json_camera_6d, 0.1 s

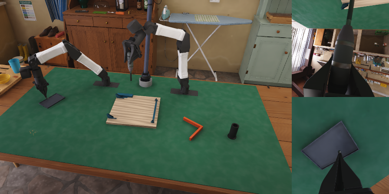R -679 -4 1498, 1 82 58, -83 33 -45, 1. L -106 -209 1312, -50 81 -29, 82 33 -47, 35. Camera 916, 0 -82 -58
{"right": {"position": [-0.679, -0.004, 1.498], "rotation": [0.559, 0.475, -0.680, -0.829, 0.328, -0.453], "gripper": 0.001}, "left": {"position": [-0.106, -0.209, 1.312], "rotation": [0.288, 0.474, 0.832, 0.816, 0.334, -0.472], "gripper": 0.035}}

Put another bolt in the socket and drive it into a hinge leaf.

{"right": {"position": [-0.665, -0.014, 1.475], "rotation": [0.589, 0.439, -0.678, -0.808, 0.343, -0.480], "gripper": 0.000}, "left": {"position": [-0.106, -0.209, 1.312], "rotation": [0.289, 0.473, 0.832, 0.816, 0.334, -0.473], "gripper": 0.025}}
